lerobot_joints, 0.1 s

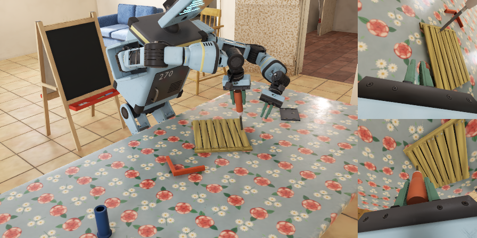R joints 137 19 -108 76 -60 73 111, 578 -55 221, -3 24 -97, -86 -49 -10, 34. L joints 98 46 -82 83 -61 53 -39, 580 156 79, 7 -74 -67, -87 -38 32, 11. Torso joints 387. Base. Camera 1413 -1212 810, -66 62 -43, 70 71 -4
{"right_j1.pos": 136.6, "right_j2.pos": 19.0, "right_j3.pos": -108.0, "right_j4.pos": 76.4, "right_j5.pos": -60.5, "right_j6.pos": 72.7, "right_j7.pos": 110.9, "right_grip.pos": 31, "left_j1.pos": 97.7, "left_j2.pos": 45.9, "left_j3.pos": -82.1, "left_j4.pos": 83.3, "left_j5.pos": -60.8, "left_j6.pos": 52.9, "left_j7.pos": -38.9, "left_grip.pos": 10, "t1.pos": 386.8, "forward.pos": 0.0, "left.pos": 0.0, "turn_left.pos": 0.0}

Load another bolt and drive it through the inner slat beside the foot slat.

{"right_j1.pos": 139.0, "right_j2.pos": 19.0, "right_j3.pos": -112.3, "right_j4.pos": 79.6, "right_j5.pos": -64.5, "right_j6.pos": 75.9, "right_j7.pos": 113.5, "right_grip.pos": 0, "left_j1.pos": 102.9, "left_j2.pos": 48.1, "left_j3.pos": -87.7, "left_j4.pos": 81.9, "left_j5.pos": -63.8, "left_j6.pos": 57.0, "left_j7.pos": -19.9, "left_grip.pos": 7, "t1.pos": 388.0, "forward.pos": 0.0, "left.pos": 0.0, "turn_left.pos": 0.0}
